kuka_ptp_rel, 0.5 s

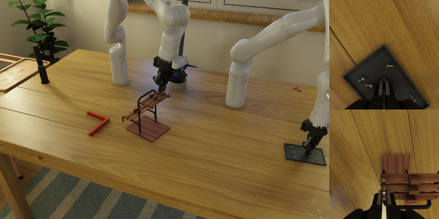R joints 46 39 -15 71 13 83 11, 373 59 215, -5 -19 -98, 96 -30 1, 6. L joints 99 -50 136 108 50 44 -50, 343 672 28, 0 0 -100, 86 -51 0, 2. Camera 1344 449 814, -77 -30 -57, -36 93 -1

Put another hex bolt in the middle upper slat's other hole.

R: PTP_REL {A1 -0.27, A2 0.72, A3 -0.12, A4 -0.67, A5 -0.36, A6 0.74, A7 0.45}
R: GRIP(0.2)
L: GRIP(0.0)
